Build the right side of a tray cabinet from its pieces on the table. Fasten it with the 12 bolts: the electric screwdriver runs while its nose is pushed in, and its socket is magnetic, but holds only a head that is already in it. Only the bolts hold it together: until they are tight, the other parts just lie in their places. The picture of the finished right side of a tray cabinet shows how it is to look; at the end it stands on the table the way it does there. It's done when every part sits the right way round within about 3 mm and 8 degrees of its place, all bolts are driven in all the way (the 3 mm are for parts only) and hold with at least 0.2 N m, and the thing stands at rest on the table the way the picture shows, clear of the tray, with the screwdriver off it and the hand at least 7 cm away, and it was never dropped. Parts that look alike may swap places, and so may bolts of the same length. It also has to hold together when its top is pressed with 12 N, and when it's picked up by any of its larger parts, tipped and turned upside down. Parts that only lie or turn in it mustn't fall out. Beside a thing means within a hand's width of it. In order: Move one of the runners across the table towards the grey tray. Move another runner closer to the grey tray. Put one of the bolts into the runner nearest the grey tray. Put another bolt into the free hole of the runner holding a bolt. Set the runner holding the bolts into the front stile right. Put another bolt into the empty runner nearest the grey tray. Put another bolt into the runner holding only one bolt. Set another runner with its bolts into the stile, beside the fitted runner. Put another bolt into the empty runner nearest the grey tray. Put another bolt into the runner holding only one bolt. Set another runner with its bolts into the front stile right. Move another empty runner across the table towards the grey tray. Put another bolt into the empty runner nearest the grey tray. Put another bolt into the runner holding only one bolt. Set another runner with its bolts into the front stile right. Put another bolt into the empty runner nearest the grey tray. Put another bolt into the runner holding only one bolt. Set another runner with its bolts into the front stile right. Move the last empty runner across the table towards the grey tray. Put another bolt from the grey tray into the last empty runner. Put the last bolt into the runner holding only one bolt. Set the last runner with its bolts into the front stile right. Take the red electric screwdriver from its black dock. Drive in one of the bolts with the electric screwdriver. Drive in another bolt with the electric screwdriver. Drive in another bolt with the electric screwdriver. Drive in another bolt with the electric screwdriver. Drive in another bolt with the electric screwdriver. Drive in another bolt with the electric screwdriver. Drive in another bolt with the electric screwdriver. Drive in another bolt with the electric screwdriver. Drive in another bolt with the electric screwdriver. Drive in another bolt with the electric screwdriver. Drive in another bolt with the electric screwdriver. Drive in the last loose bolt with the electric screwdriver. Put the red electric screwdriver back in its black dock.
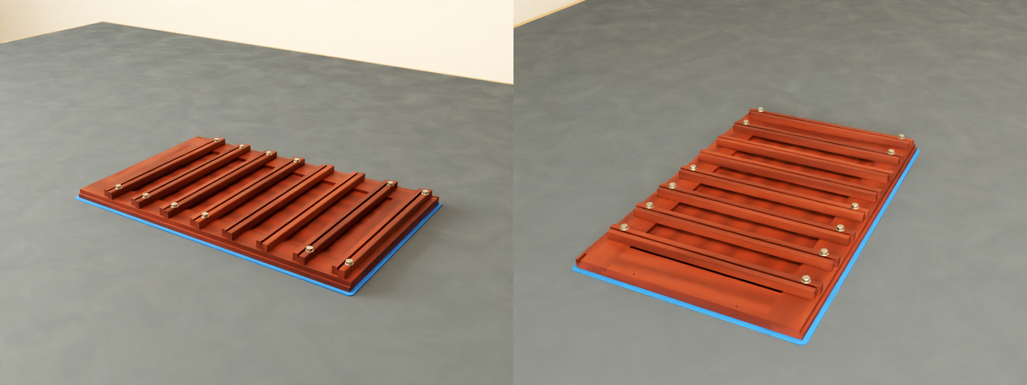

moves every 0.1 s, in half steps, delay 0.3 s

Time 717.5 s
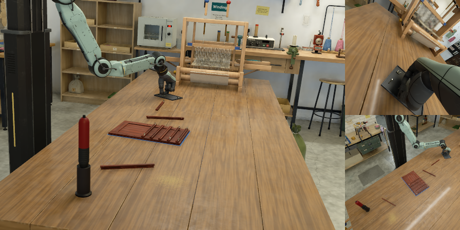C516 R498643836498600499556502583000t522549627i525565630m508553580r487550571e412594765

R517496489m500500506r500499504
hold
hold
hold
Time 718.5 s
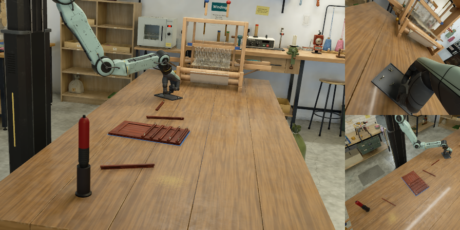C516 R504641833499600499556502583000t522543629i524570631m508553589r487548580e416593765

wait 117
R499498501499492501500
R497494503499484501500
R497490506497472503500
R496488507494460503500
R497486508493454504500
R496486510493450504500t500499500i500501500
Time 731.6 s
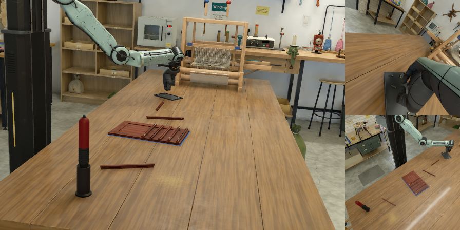C516 R500637837500600497472502596001t522542628i524571631m508553590r487548580e436576772

R499516499
hold
R500500500
hold
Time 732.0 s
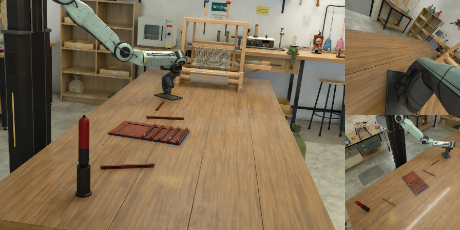C516 R500641837499600498465502594001t522542628i524571631m508553590r487548580e439573773

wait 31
R496502498
R487506495
R483510494
R486512497
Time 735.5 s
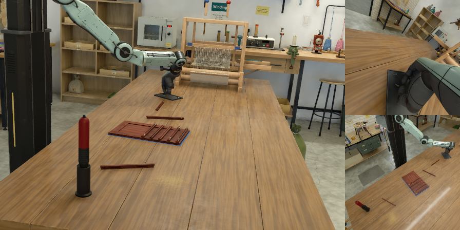C516 R500641837500600498466502594001t522542628i524571631m508553590r487548580e438574773

R493514498
R499516499
R500512500
hold
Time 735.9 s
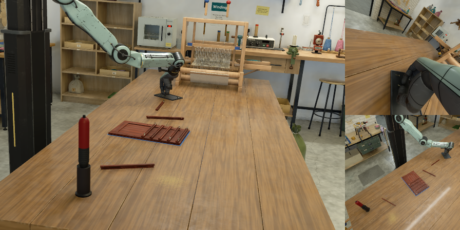C516 R497643836500600498466502594001t522542628i524571631m508553590r487548580e436576772

hold
hold
hold
hold
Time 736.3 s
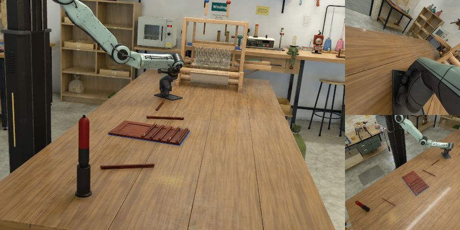C516 R497645836500600498466502594000t522542629i524570630m508553590r487548580e436576772

Rt500501500i500499500
Rt500502500
Rt500504499i500497499m500500497r500501497
Rt501505498i501495498m500499496r500500496
Rt501505498
Rt501504498i501496499m500500496r500500497
Rt500503499m500500496r500500497
Ri500498500m500500496r500500497
Rt500503499i500498499m500500496r500500497
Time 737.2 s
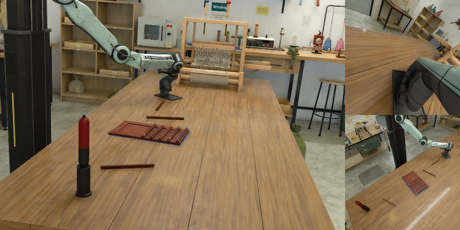C516 R497645836499600498466502594000t523547627i525566629m508552586r487548576e436576772

Ri500497499m500500496r500501497
Rm500500496r500501497
Rr500501497
Rt501504499m500501498
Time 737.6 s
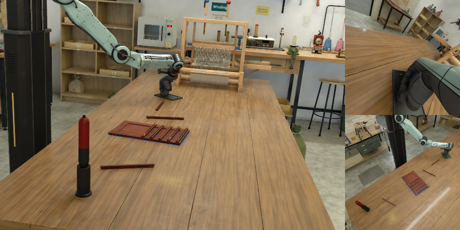C516 R497645836499600498466502594000t523549627i525565629m508552581r487548573e436576772

Rr500501498
R499498499i501497499m500502499r500502499
R500496500m500501499
R500496500i501496498r500501499
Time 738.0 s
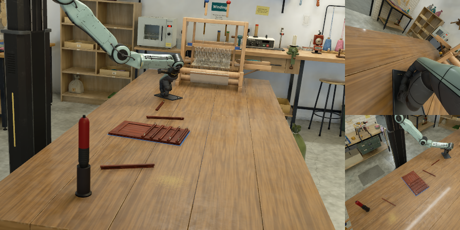C516 R497645836499600498466502594000t523549627i525565629m508553577r487550569e436576772

R500494500t500504498
R500494500
hold
R500498500
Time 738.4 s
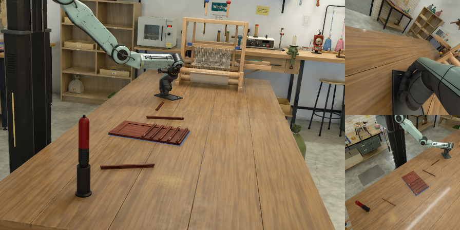C516 R497645836500600498466502594000t523549628i526565630m508554576r487552568e436577772

hold
hold
hold
hold
hold
